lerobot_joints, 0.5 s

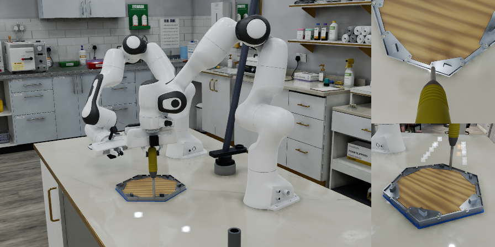R joints -57 37 47 141 49 60 26, 434 -233 100, -20 94 -26, 98 21 0, 9. L joints -9 -11 41 150 16 38 -81, 423 136 199, -2 -4 -100, -98 19 1, 34. Camera 1062 1658 707, -45 -86 -23, -89 46 -2
{"right_j1.pos": -56.8, "right_j2.pos": 36.5, "right_j3.pos": 46.7, "right_j4.pos": 141.4, "right_j5.pos": 49.1, "right_j6.pos": 60.2, "right_j7.pos": 25.9, "right_grip.pos": 12, "left_j1.pos": -8.9, "left_j2.pos": -10.5, "left_j3.pos": 41.1, "left_j4.pos": 150.2, "left_j5.pos": 15.9, "left_j6.pos": 38.2, "left_j7.pos": -81.5, "left_grip.pos": 42}

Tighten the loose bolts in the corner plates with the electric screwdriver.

{"right_j1.pos": -56.8, "right_j2.pos": 36.5, "right_j3.pos": 46.7, "right_j4.pos": 141.4, "right_j5.pos": 49.1, "right_j6.pos": 60.2, "right_j7.pos": 25.9, "right_grip.pos": 12, "left_j1.pos": -8.9, "left_j2.pos": -10.4, "left_j3.pos": 41.1, "left_j4.pos": 150.4, "left_j5.pos": 15.9, "left_j6.pos": 37.7, "left_j7.pos": -81.4, "left_grip.pos": 34}
